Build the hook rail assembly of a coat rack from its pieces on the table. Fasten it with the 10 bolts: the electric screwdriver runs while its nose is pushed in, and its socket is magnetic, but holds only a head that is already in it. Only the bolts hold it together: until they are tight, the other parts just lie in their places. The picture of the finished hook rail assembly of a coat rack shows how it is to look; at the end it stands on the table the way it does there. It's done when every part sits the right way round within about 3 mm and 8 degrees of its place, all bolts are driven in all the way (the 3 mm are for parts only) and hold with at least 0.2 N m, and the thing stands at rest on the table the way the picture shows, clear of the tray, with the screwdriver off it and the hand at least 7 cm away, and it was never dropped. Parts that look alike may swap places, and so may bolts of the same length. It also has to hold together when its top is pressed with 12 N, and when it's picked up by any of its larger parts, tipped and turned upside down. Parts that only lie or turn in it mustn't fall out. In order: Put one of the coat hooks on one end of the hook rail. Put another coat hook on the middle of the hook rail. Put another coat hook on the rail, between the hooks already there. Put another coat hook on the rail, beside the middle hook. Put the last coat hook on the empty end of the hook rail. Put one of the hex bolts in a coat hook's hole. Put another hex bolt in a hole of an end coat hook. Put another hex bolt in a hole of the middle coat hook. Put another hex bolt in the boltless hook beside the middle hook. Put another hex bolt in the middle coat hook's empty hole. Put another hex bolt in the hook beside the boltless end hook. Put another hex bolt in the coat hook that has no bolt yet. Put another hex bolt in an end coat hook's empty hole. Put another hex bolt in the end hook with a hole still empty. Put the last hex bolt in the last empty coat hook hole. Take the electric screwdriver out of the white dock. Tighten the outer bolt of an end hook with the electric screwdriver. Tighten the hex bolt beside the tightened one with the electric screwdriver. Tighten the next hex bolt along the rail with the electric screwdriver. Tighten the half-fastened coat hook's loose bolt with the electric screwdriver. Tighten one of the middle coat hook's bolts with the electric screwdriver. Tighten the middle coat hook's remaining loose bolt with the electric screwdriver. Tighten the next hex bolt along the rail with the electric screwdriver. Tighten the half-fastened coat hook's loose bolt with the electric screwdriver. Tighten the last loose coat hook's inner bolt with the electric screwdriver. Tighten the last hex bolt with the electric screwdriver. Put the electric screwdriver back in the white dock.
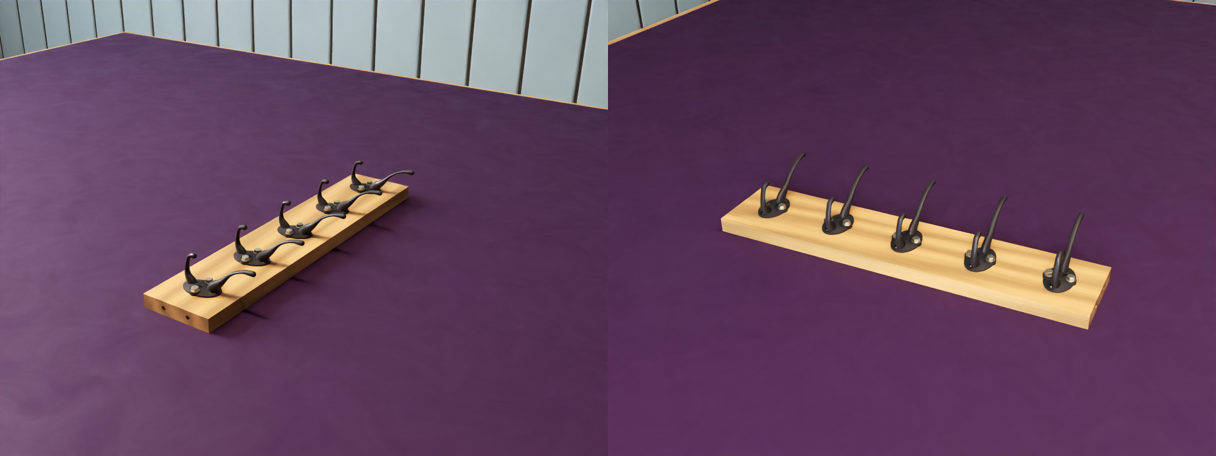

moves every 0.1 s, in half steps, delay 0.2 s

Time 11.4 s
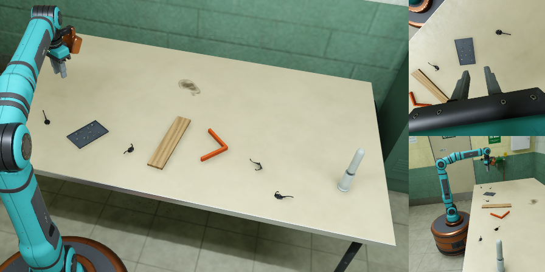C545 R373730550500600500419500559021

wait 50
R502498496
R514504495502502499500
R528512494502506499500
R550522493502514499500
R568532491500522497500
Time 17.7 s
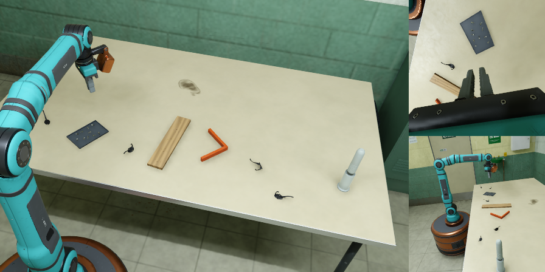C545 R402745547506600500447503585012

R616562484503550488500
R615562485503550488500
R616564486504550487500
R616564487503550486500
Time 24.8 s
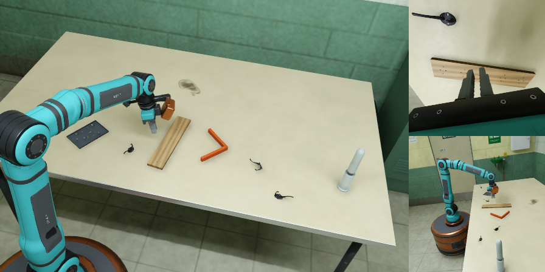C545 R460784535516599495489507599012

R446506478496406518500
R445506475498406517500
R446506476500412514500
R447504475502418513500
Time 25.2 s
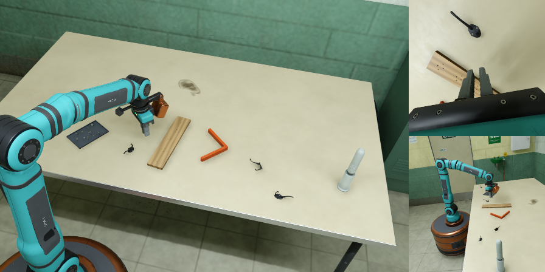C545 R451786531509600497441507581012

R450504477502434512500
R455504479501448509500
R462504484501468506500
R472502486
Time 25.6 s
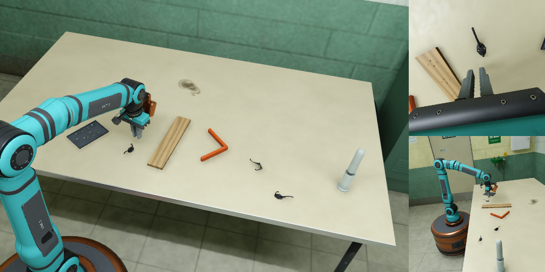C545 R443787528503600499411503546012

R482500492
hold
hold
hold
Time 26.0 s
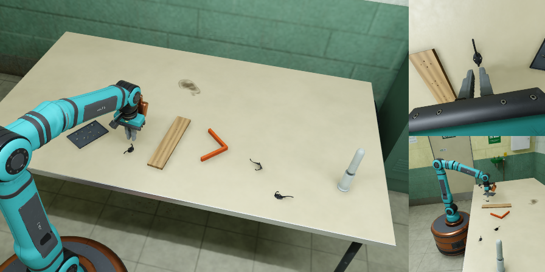C545 R438788526500600500406500533012

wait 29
R499500498
R499504498
R497510499
R497516499500502500500
R497522499500504500500
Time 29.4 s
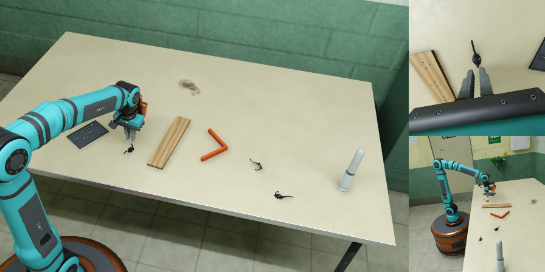C545 R438788525500600500406500533012

R497528499
R498530501500504500500
R499530498
R499528498
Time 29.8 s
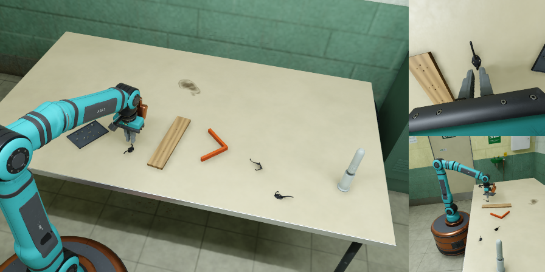C545 R437791525500600500406500534012

R499524498
R497518499
R499512498
R499506498
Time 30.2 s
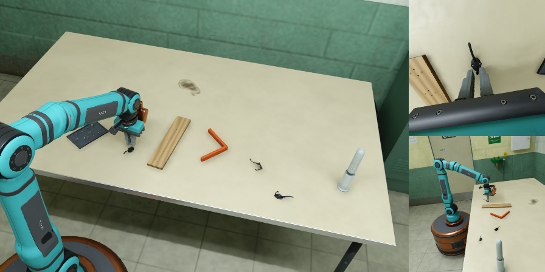C545 R437796526500600500406500535012

hold
hold
R500498500500500500497
hold
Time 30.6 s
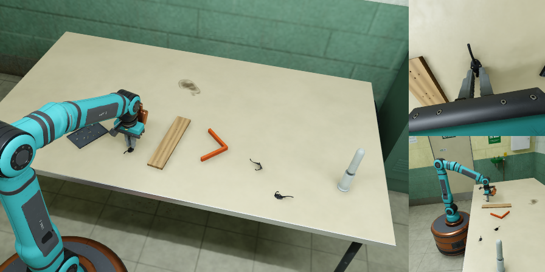C545 R437798526500600500406500535012

R500498500500500500497
R499498498
hold
hold
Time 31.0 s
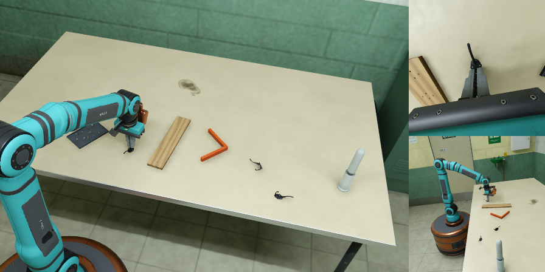C545 R437798526500600500406500535004

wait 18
R499496498
R499484498
R501470497500498500500
R505458496500486500500
R510456492500468500500
R522464485500446500500
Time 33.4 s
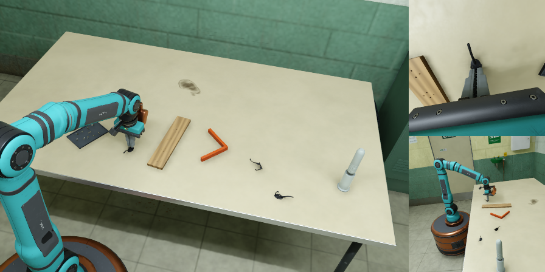C545 R437797526500600500406500535004

R537474478502430499500
R545484473502420500500
R547488472502416500500
R545492471500416500500
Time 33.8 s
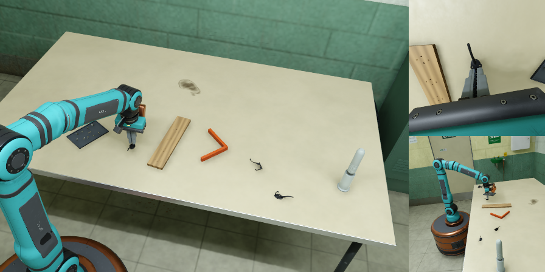C545 R440791524500600500401500512004

R545492470500414500500
R543496470500414500500
R541496472500414500500
R542498472501414498500
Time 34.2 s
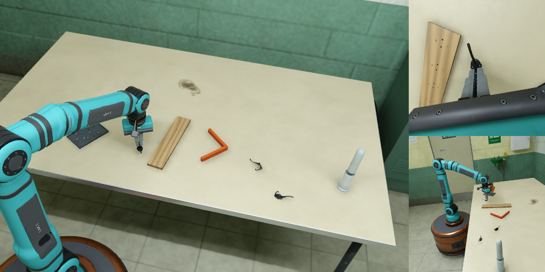C545 R448790520500600501406501467004

R545500470501414498500
R547500468501418498500
R546498467500426500500
R543498470500440500500
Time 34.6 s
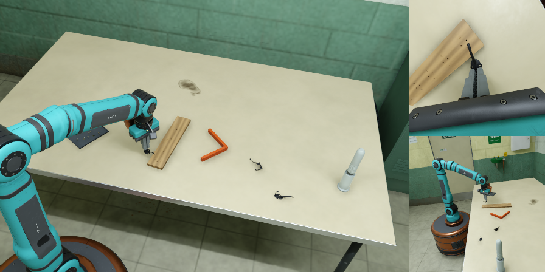C545 R454789515501600501431501428004

R539496471499456498500
R531498478499474498500
R523498482
R515498488
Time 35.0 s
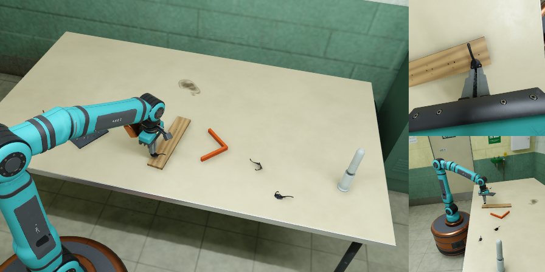C545 R462790511500600502461502408004

R506498493500498500500
hold
hold
hold
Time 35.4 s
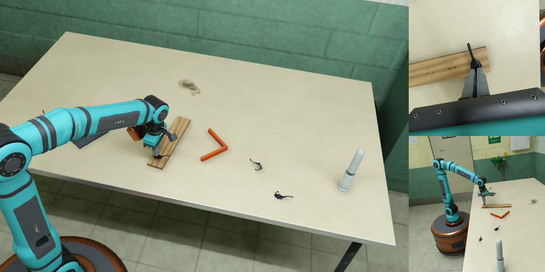C545 R465790508501600502467502406004

R499498498
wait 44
R498500501
R498502501
R498506501
R497510499
R497514499
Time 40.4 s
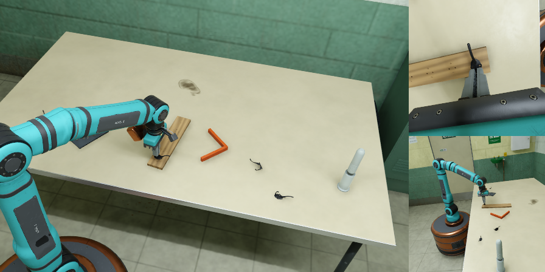C545 R465790509501600502467502406004

R496516499
R498516501
R498514501
R497512499
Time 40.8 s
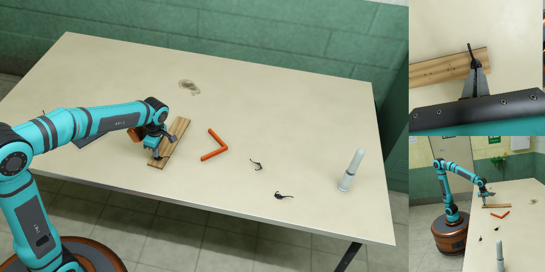C545 R465792509500600502467502406004

R497510499
hold
hold
R499500498
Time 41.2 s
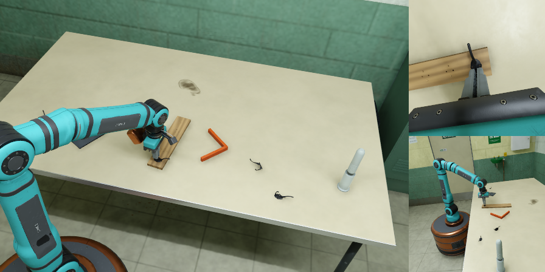C545 R464794509501600502467502406004

hold
hold
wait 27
R499498498500500500508
hold
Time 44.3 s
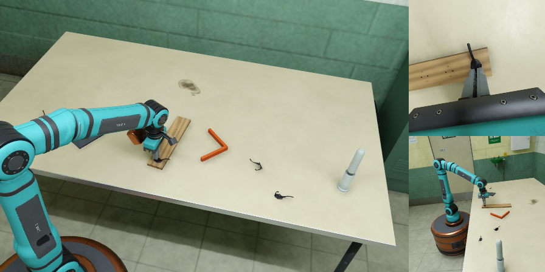C545 R464795509500600502467502406004

hold
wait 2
R497494499
R497488499
R497478499
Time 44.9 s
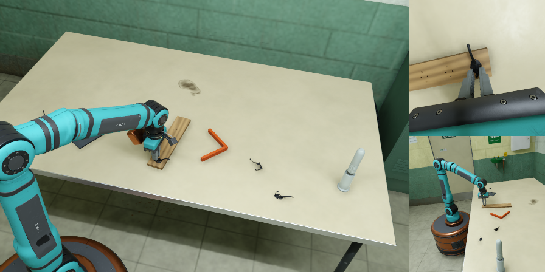C545 R464795509500600502467502406012

R499470498
R499470498
R500472500
R500478500
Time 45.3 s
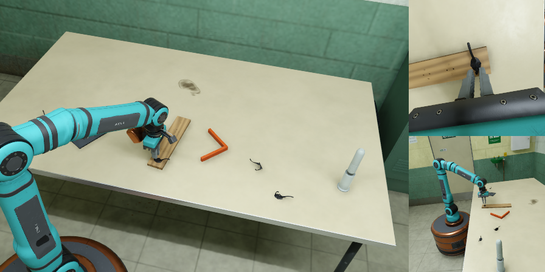C545 R464792509500600502467502406012

R498484501
hold
hold
hold
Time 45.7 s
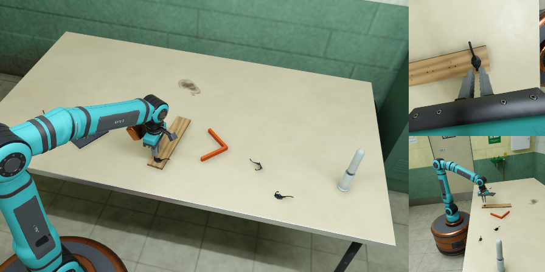C545 R464789509500600502467502406012

hold
hold
hold
R499498498
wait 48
R502492499
R508480499500502500500
R525472498501508497500
R548472498503514497500
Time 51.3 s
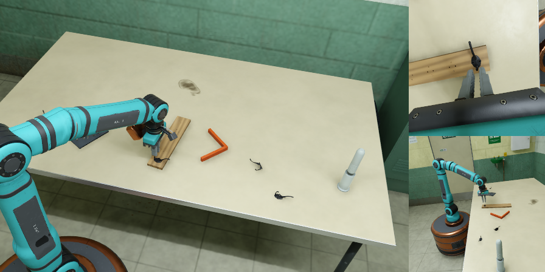C545 R464788509500600502467502406012

R576478497504522494500
R603484498505528491500
R620490496507534491500
R629492496507536488500
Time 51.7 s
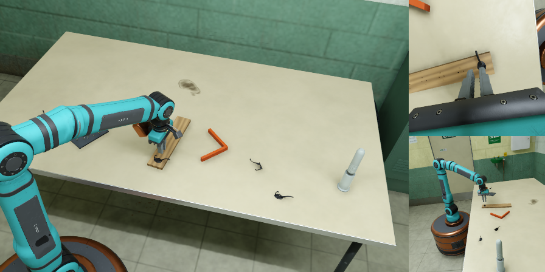C545 R472785509502600503460504409012

R631494495510538488500
R631494496509538488500
R630496496510538486500
R630496497509538486500
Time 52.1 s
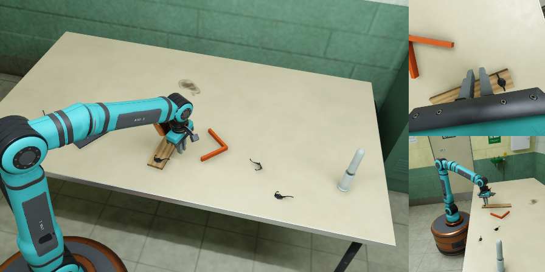C545 R492784508508599506443510419012

R631498497510538484500
R633496496512538483500
R636498495512538484500
R634498495513536485500
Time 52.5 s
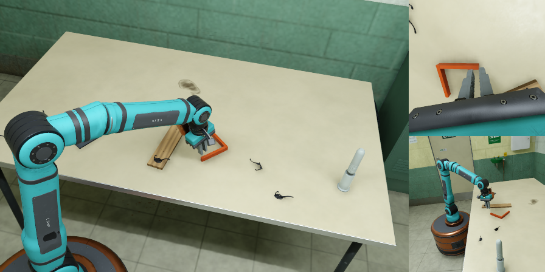C545 R513783508517598509428518433012

R636500495511534486500
R634498497512532486500
R634498498511532486500
R633498498511530485500
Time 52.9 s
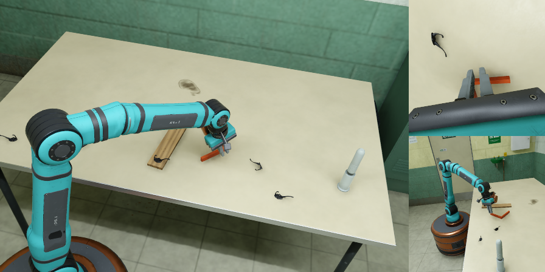C545 R535784507525596511418527450012

R630500497511528488500
R623500497509524489500
R608504495508520490500
R589506497505514491500
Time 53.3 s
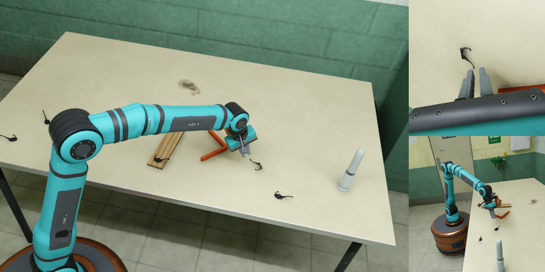C545 R556784507533594512413535465012

R563510496
R537512497501504496500
R515510498
R504506501
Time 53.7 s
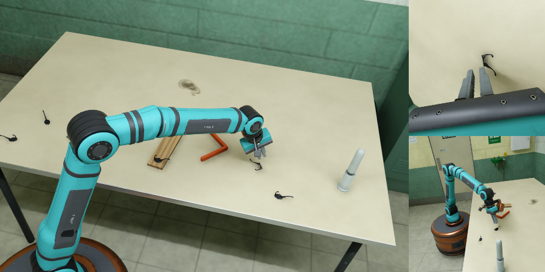C545 R570785506537592512412539473012

hold
hold
hold
hold
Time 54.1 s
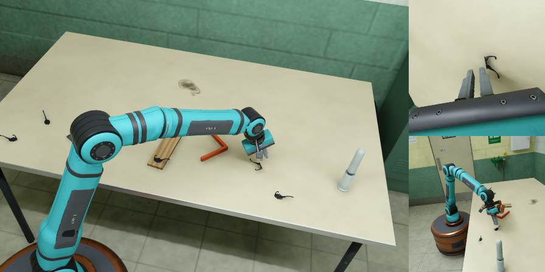C545 R571787506537592512412539473012

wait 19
R496502499
R494508498
R492514498500502500500
R490520497499502502500
R488526499
R488532499
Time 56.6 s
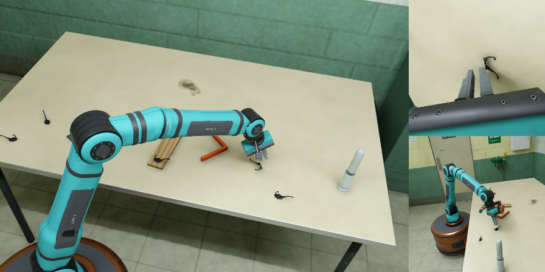C545 R571788506538592512412539474012

R491532502499502502500
R496530501
R498524501
R498518499
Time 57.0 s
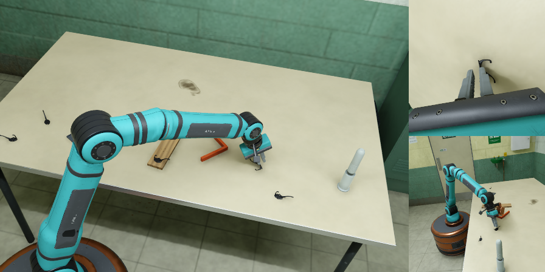C545 R570793506537592511411538474012

R499512498
R499506498
hold
R498500499
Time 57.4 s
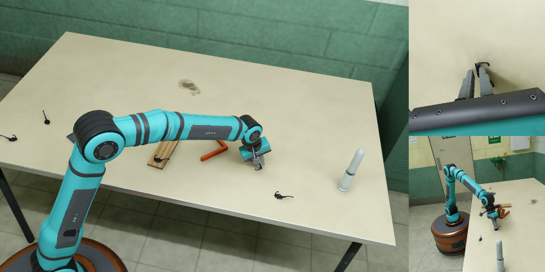C545 R570797506536593511411538475012

R498498499500500500497
hold
R498496499500500500497
hold
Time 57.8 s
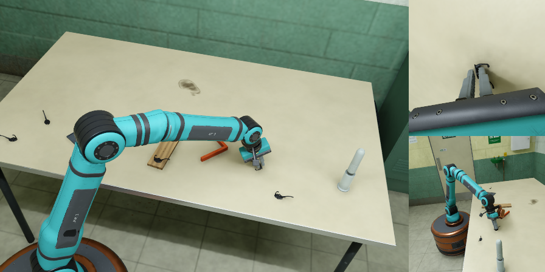C545 R570798506536593511411538475007

hold
hold
hold
hold
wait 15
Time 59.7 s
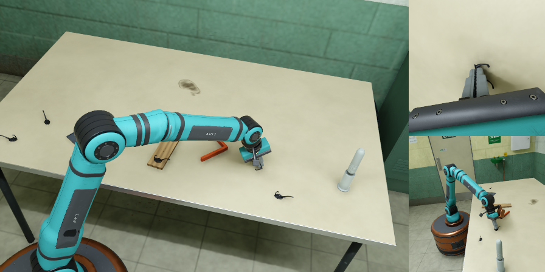C545 R570798506536593511411538475002

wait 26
R498484499
R498470499502500501500
R487450501505506505500
R475438501509514513500
R444442502517524523500
R412454500523534534500
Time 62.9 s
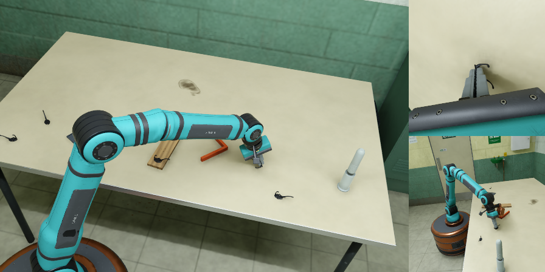C545 R569793506535593512410537476002

R385470496528542544500
R372482495532546551500
R370488496533550554500
R372492496533550558500
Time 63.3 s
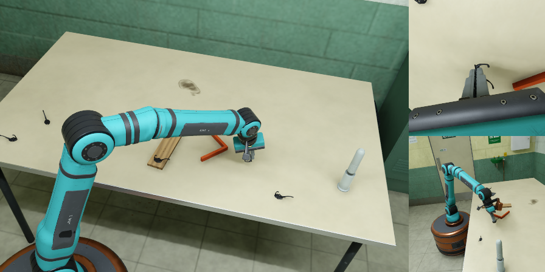C545 R556787506520596518402521497002

R375494497533552559500
R378496497532552562500
R379494499531552563500
R380494499530550562500
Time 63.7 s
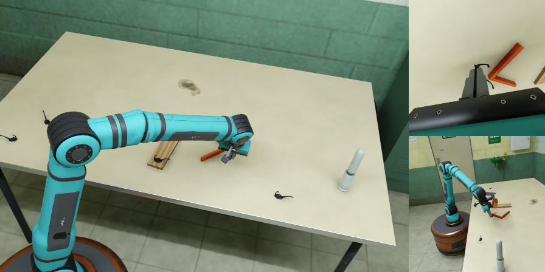C545 R536786505498594533404489525002

R382496498528550562500
R380500498529548562500
R379504500525548562500
R377508498523546561500
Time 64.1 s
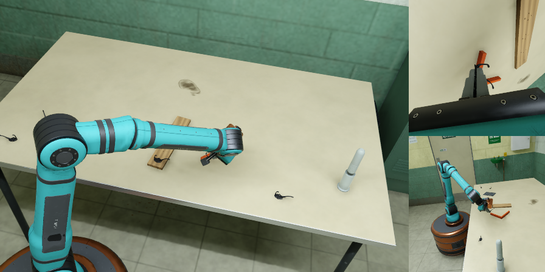C545 R518786505480584551423454545002

R383518498520542555500
R395528498515538549500
R421540498510530539500
R448548498504524531500
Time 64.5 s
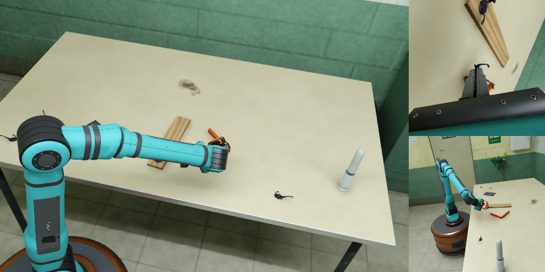C545 R499788505470568567455428553002

R472546499502516520500
R487536500
R493526501
R497518501
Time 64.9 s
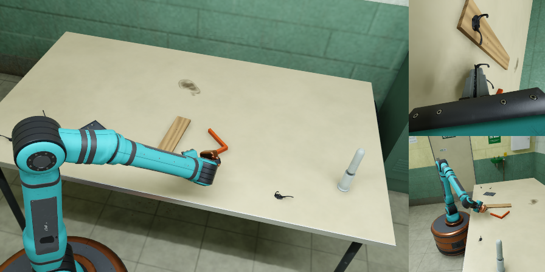C545 R491795505469561573475421555002

R500512500
R498508499
R498504499
R498502499
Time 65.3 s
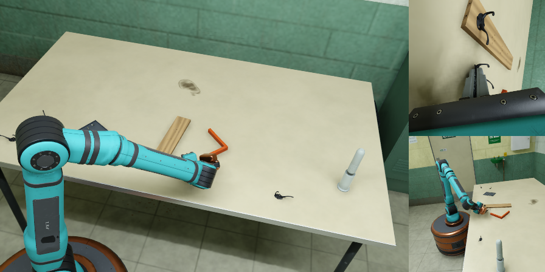C545 R491799505469561573476421556002

hold
hold
hold
hold
hold
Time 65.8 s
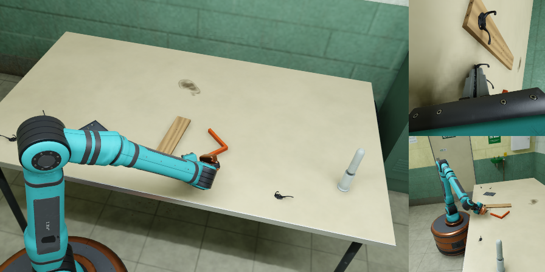C545 R491799505468561573476420556002

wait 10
R498500499501500498506
hold
hold
hold
